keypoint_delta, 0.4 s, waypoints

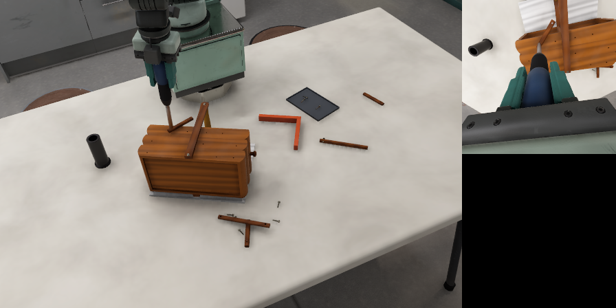R -208 600 864, -6 100 5, 98 7 -18, 34. Camera 920, -5 70 71, 100 8 0

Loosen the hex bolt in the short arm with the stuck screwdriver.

R502501500526502495459498507
